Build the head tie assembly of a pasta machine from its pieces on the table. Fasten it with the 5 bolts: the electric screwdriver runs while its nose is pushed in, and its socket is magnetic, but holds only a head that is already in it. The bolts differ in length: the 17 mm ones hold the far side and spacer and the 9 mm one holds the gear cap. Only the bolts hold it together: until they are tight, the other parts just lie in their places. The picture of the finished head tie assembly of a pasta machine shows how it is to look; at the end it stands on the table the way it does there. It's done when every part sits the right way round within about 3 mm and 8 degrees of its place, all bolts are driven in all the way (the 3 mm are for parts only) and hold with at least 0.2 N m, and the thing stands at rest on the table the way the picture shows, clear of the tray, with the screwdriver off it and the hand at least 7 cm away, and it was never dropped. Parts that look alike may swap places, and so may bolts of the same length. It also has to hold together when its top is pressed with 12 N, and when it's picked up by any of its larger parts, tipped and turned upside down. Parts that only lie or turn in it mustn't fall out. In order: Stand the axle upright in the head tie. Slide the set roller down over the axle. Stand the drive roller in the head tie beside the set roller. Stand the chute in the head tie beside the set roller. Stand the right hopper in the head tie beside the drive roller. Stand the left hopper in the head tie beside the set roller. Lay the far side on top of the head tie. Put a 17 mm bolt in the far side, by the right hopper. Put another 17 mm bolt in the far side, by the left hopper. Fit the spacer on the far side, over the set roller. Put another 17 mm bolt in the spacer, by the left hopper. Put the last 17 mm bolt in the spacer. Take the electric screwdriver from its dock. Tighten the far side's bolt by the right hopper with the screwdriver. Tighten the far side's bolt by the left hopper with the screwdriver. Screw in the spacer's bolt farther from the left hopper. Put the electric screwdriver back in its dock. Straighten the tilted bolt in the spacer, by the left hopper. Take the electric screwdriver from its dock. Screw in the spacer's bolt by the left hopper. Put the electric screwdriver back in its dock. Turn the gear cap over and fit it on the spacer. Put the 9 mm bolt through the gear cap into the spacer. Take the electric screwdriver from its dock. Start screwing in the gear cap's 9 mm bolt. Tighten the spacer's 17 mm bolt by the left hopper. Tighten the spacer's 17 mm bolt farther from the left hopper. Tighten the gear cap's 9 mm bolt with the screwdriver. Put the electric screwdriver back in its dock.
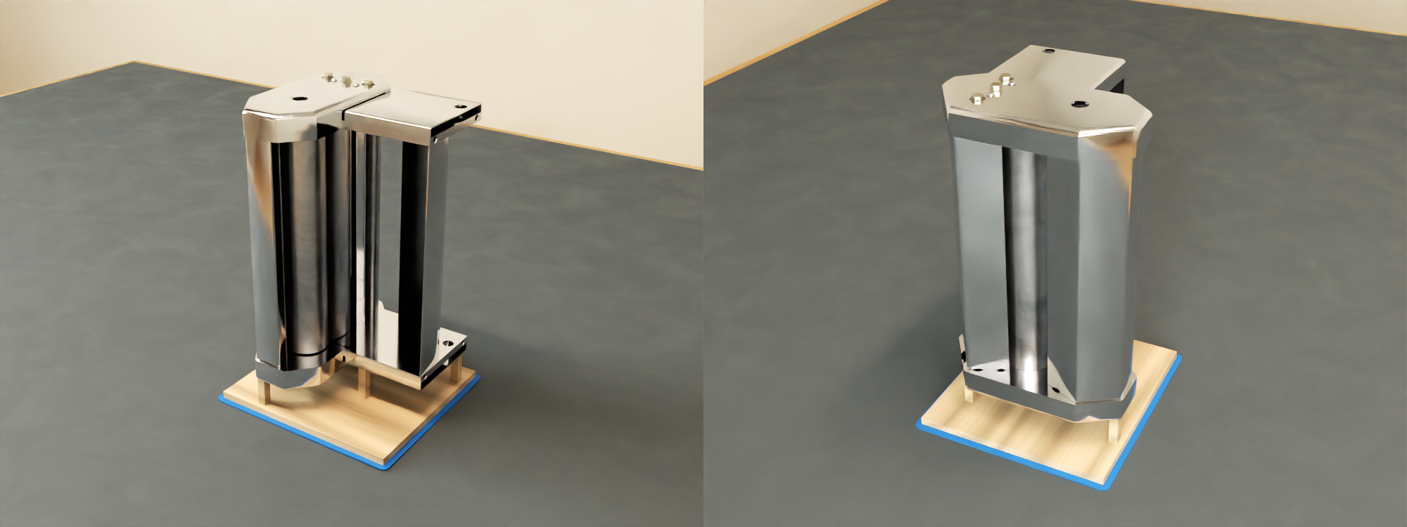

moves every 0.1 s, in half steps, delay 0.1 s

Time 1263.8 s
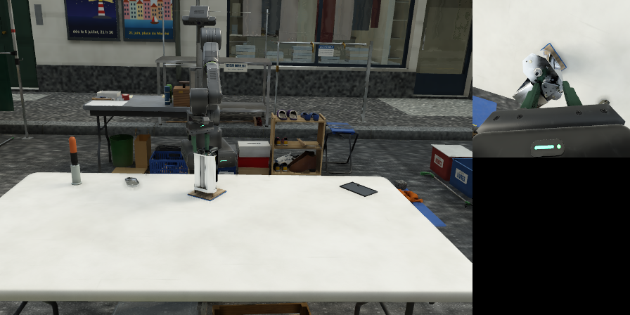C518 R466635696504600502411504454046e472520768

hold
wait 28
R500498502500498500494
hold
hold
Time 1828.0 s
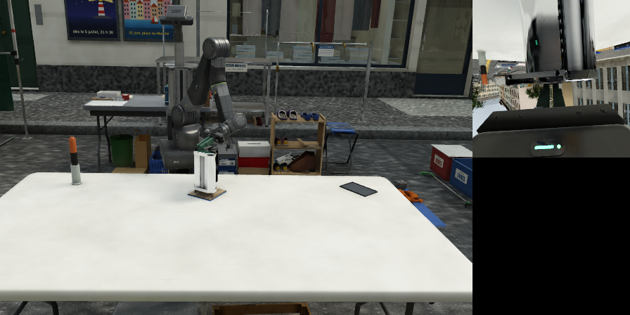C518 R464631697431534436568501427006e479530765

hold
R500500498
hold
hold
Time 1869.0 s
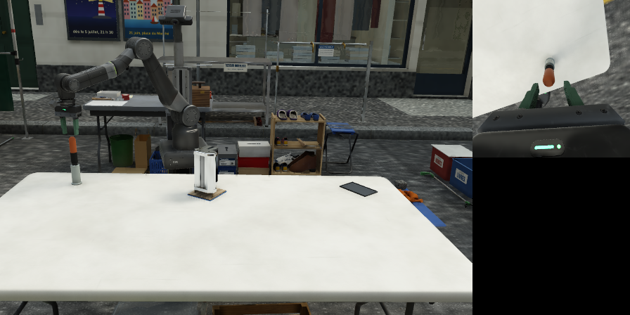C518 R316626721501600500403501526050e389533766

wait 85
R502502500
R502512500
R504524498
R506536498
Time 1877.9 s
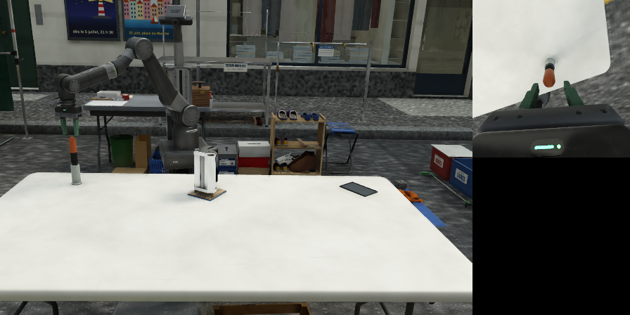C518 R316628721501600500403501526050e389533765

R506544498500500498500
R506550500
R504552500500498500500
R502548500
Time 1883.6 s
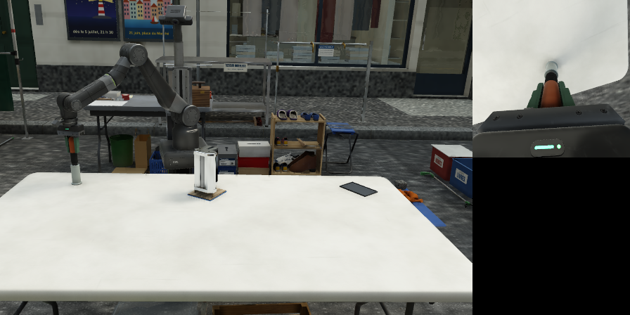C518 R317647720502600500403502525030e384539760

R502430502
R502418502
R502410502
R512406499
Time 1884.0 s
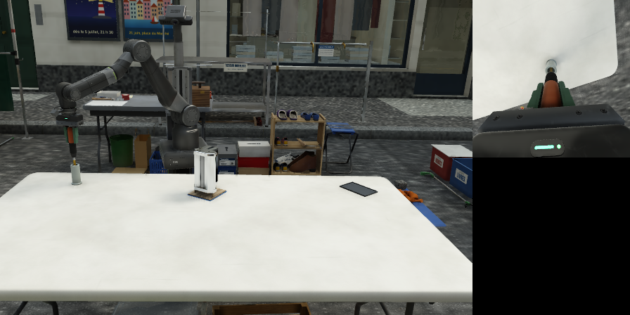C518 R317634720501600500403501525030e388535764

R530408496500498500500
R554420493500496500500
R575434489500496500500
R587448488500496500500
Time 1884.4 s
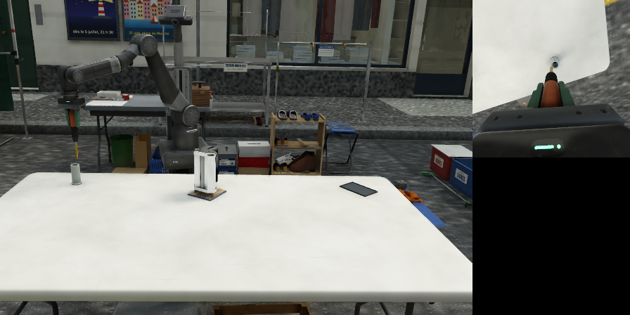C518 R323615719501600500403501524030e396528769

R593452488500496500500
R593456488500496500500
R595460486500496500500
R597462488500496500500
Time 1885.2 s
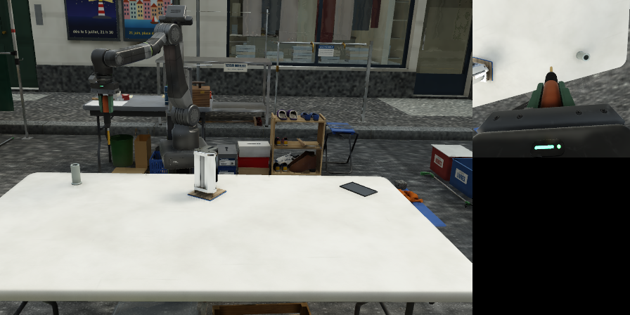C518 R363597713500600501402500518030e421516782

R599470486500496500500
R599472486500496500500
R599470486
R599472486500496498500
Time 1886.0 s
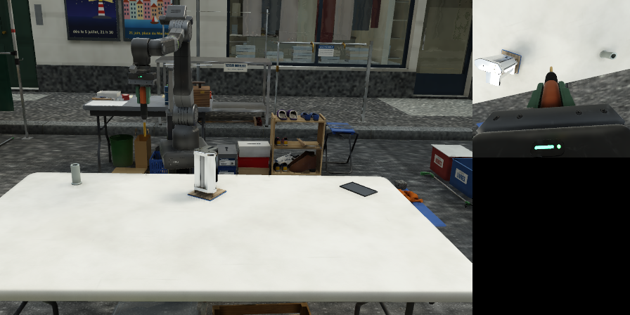C518 R406586706500600501401500512030e434513793

R599480488500496498500
R601480487
R601482487498496500500
R601484485
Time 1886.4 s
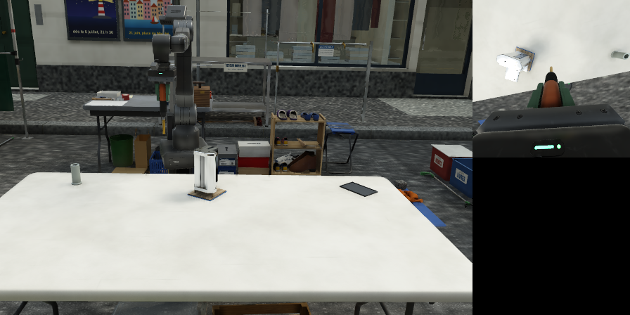C518 R431581703500600501400500510030e438513795

R601486483500496498500
R599490484500494498500
R593496486
R583504489500496500500
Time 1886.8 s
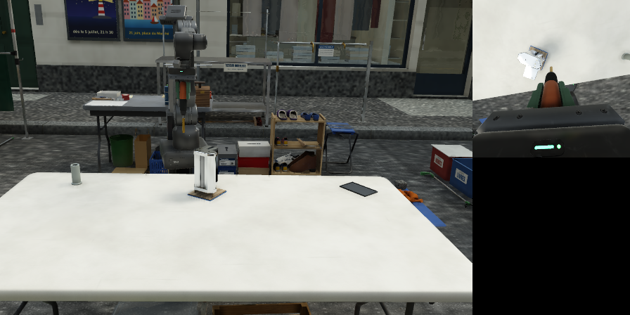C518 R450579700500600501400500506030e441513792

R569514490500496500500
R548524491500496500500
R524530496
R506524500
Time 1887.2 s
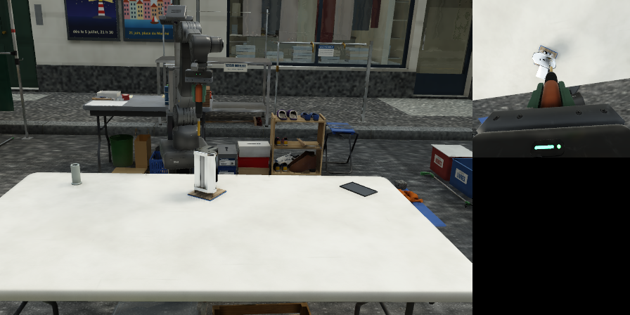C518 R465583698499600501400499503030e446514787

hold
R498500502
hold
hold
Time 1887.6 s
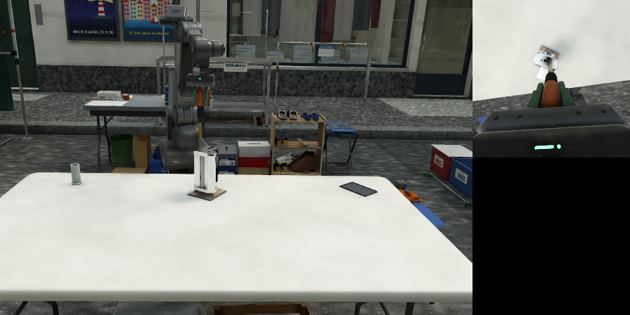C518 R466586698499600501400499503030e446514787

hold
hold
hold
hold
hold
hold
R500496502
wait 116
R498500502
R496508502500500498500
R496520502
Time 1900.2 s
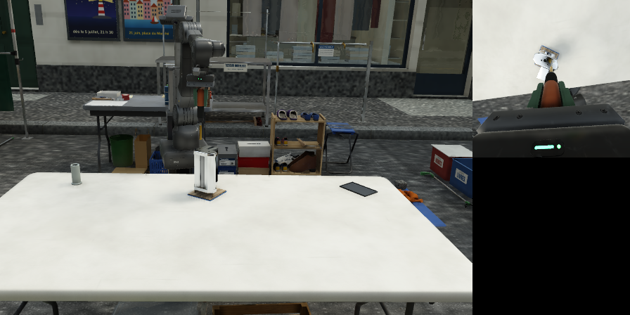C518 R466586698499600501400499503030e446514787

R496526502
R496528504
R496524504
R498518502
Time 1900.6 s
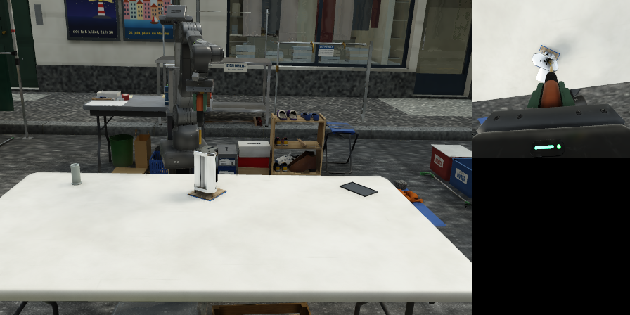C518 R465592698500600501400500503030e446515786

R500508502
R500500502
hold
hold
hold
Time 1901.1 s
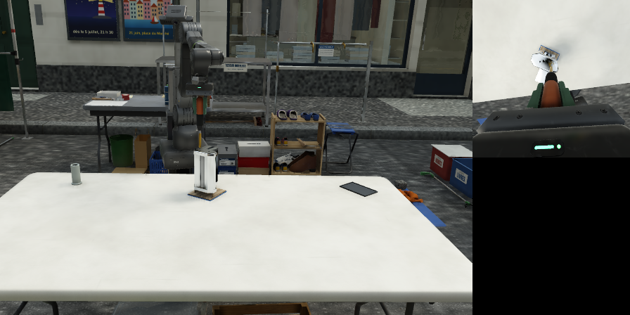C518 R465595698500600501400500503030e446515786

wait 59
R498498504
R498500504500500498500
R498502504
hold
R500500502
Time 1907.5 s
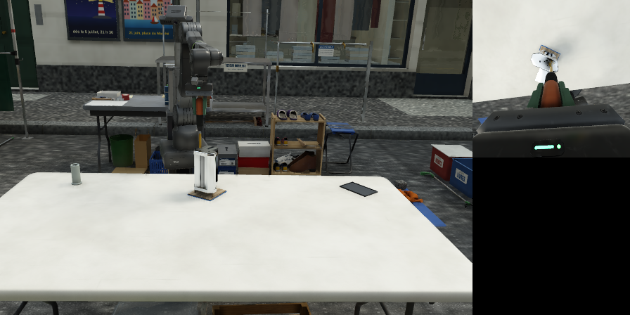C518 R465595698501600501400501503030e446515786

R500500502
R500500502
R500498502
hold
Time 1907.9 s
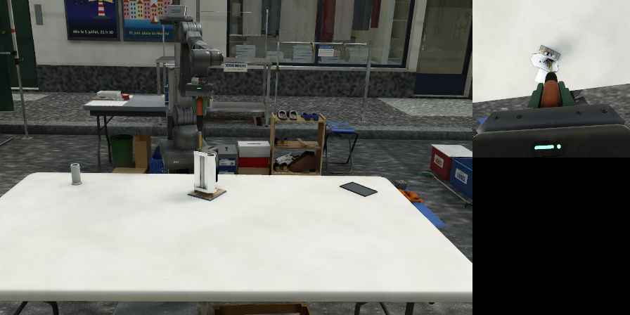C518 R465596698501600501400501503030e446515786

hold
hold
R498496502
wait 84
R500498500
R500500500
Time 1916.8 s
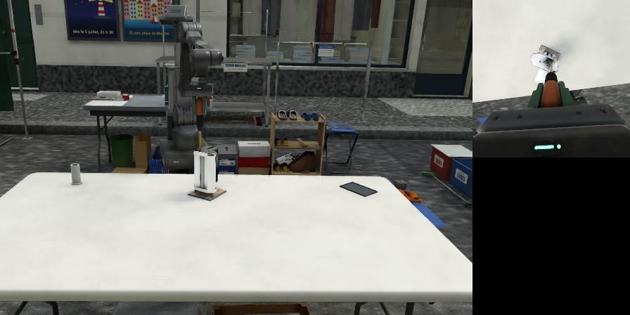C518 R465595698501600501400501503030e446515786

R500500500
R500500502
hold
R500500504
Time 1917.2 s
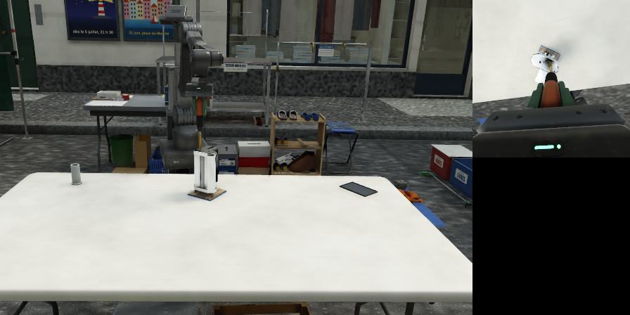C518 R465596698500600501400500503030e446515786

hold
R498500504
hold
R498500502
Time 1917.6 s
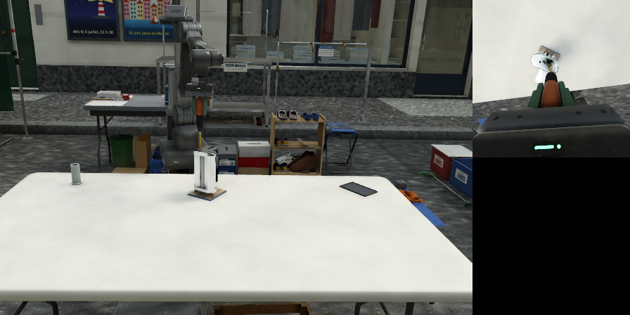C518 R465596698501600500400501503030e446515786

R498498500
R500498500
R502498500
R504500502
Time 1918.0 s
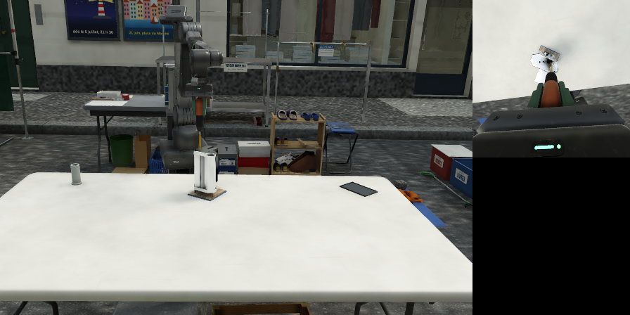C518 R465596698501600501400501503030e446515786

hold
R498498504
hold
hold
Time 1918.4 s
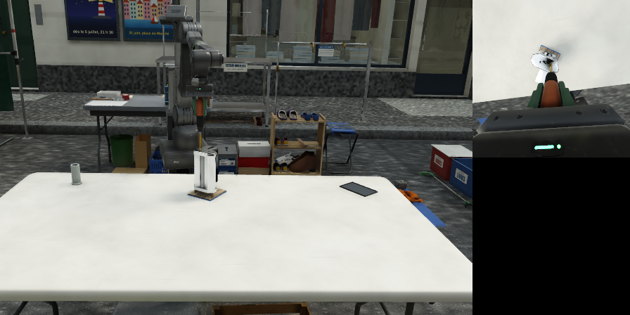C518 R465596698501600501400501503030e446515785

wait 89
R500500502
hold
hold
hold
hold
hold
hold
hold
hold
hold
hold
hold
hold
hold
hold
hold
hold
hold
hold
hold
hold
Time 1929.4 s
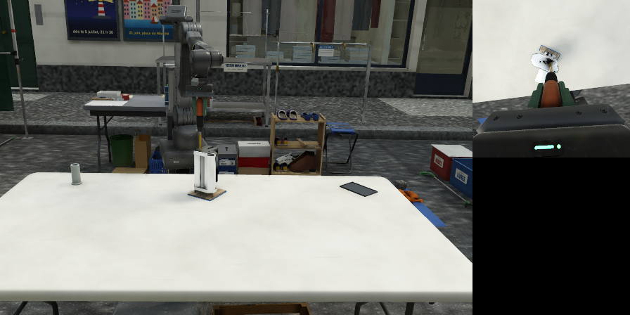C518 R465596698501600501400501503030e446515786

hold
hold
hold
hold
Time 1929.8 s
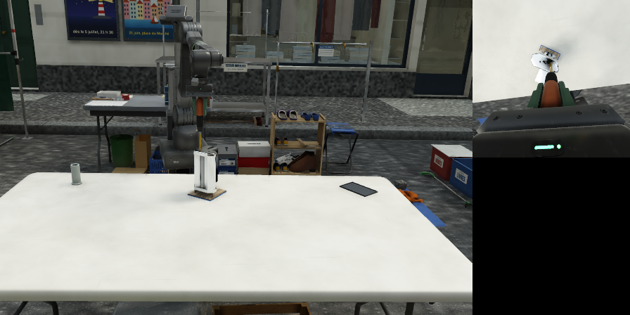C518 R465596698501600501400501503030e446515786

hold
hold
hold
hold
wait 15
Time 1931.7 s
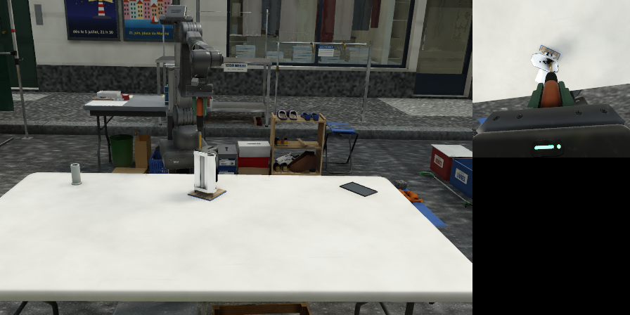C518 R465596698501600501400501503030e446515786

hold
hold
hold
hold
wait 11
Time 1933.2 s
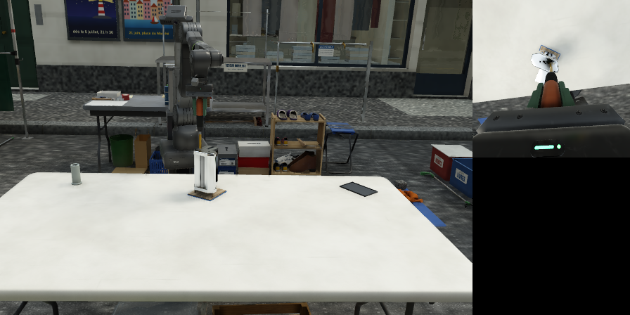C518 R465596698501600501400501503030e446515786

hold
hold
hold
hold
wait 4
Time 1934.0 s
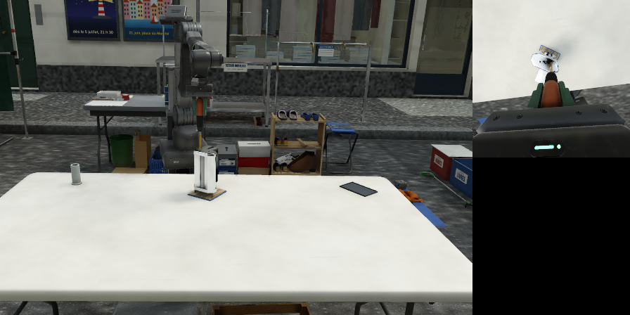C518 R465596698501600501400501503030e446515786

hold
hold
hold
hold
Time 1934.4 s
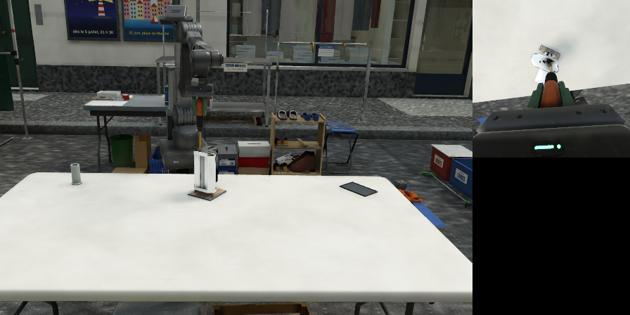C518 R465596698501600501400501503030e446515786

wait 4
R498502500
R498510502
R500516502
R500512502
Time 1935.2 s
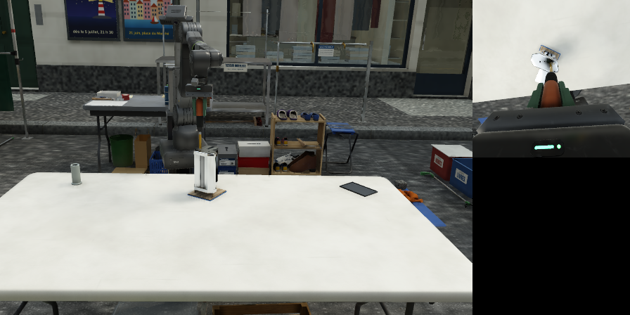C518 R465597698501600501400501503030e446515785

R500510500
R500506500
R500506502
hold
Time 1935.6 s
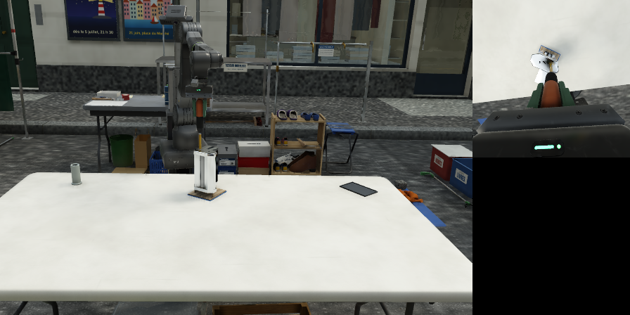C518 R465597698501600501400501503030e446515785

hold
hold
R500504502
R500496502
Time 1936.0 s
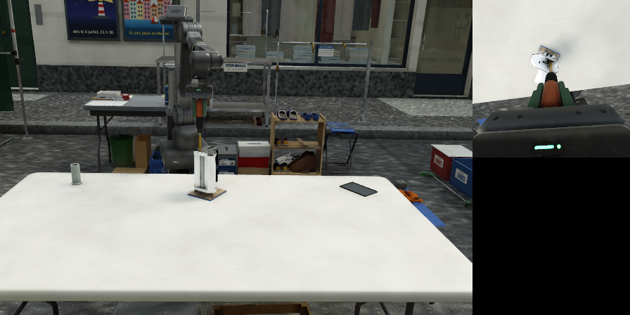C518 R465597698500600500400500503030e446515785

R500492502
hold
hold
hold
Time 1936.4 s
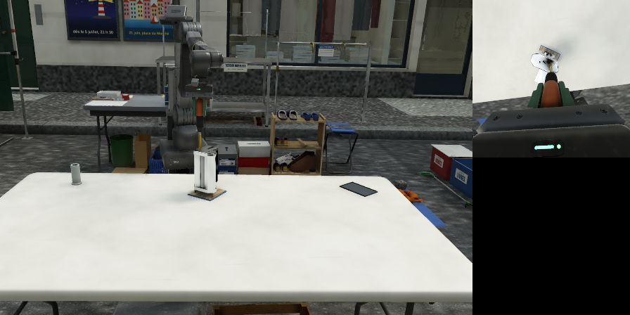C518 R465597698501600501400501503030e446515786

hold
hold
hold
hold
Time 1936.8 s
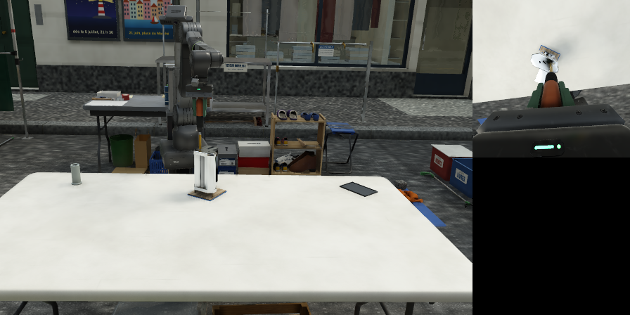C518 R465597698501600501400501503030e446515786

hold
hold
hold
hold
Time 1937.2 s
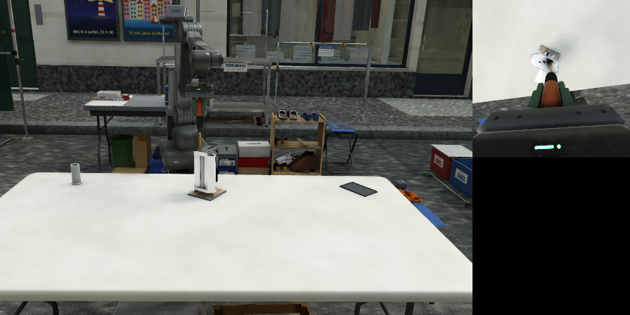C518 R465597698501600501400501503030e446515786

hold
hold
R500500502
hold
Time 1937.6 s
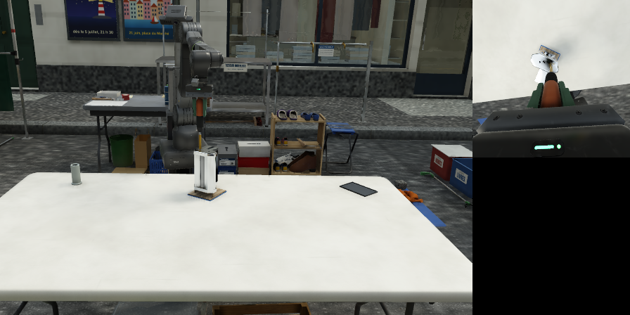C518 R465597698501600501400501503030e446515786

hold
hold
hold
hold
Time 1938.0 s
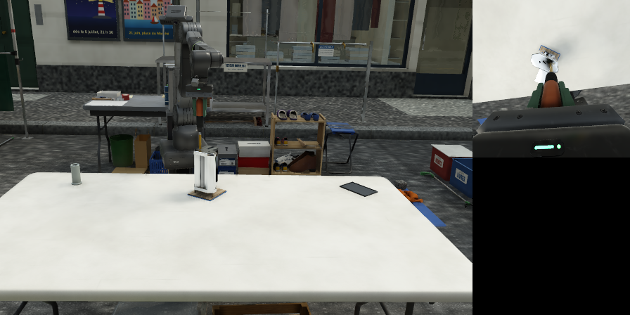C518 R465597698501600501400501503030e446515786

hold
hold
hold
hold
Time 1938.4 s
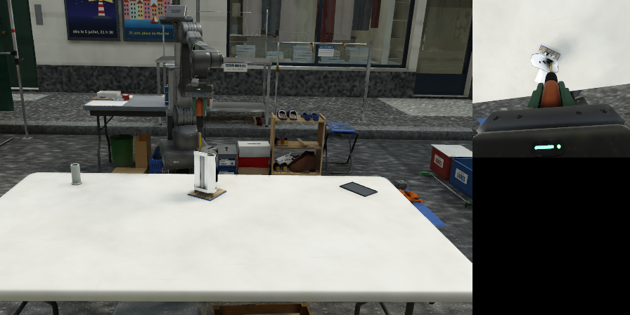C518 R465597698501600501400501503030e446515786

hold
hold
hold
hold
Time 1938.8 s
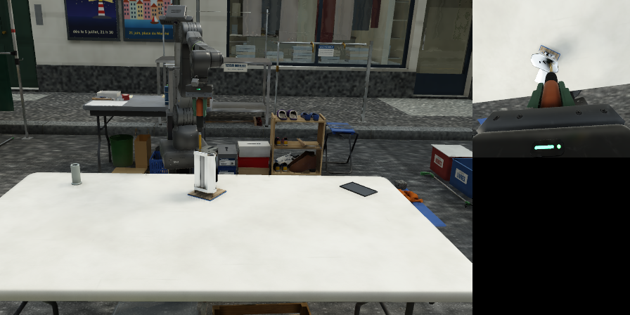C518 R465597698501600501400501503030e446515786

hold
hold
hold
hold
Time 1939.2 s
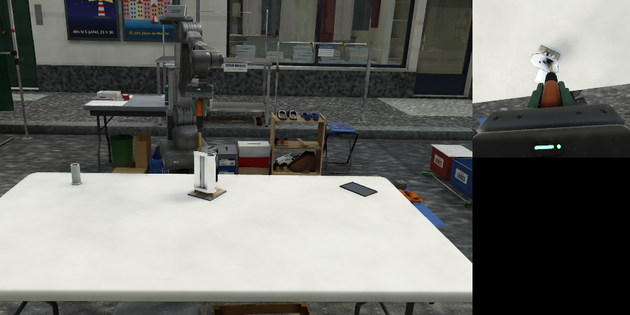C518 R465597698501600501400501503030e446515786

hold
hold
hold
hold
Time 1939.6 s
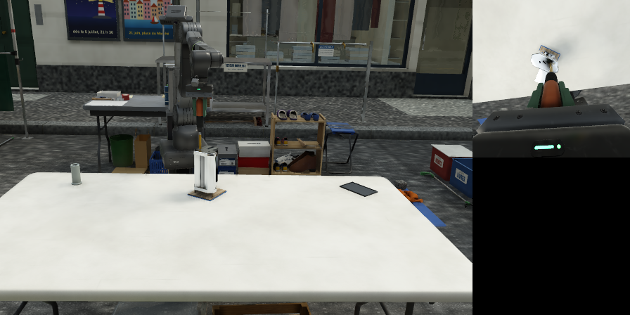C518 R465597698501600501400501503030e446515786

hold
hold
hold
hold
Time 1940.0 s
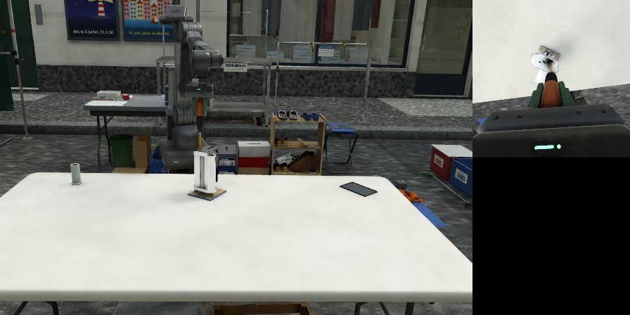C518 R465597698501600501400501503030e446515786

hold
hold
hold
hold
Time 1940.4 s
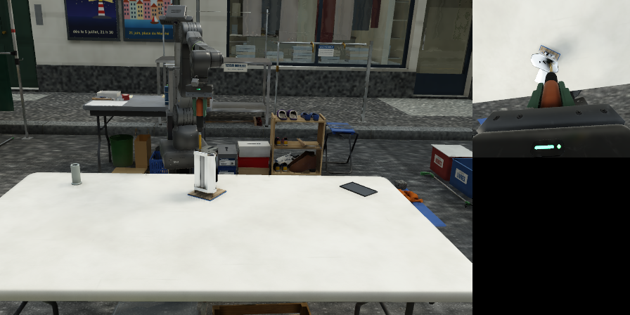C518 R465597698501600501400501503030e446515786

hold
hold
hold
hold
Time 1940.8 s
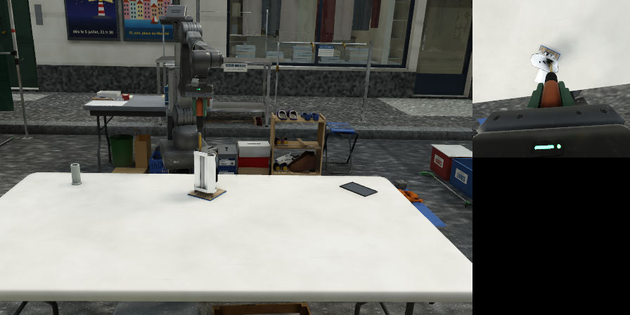C518 R465597698501600501400501503030e446515786

hold
hold
hold
hold
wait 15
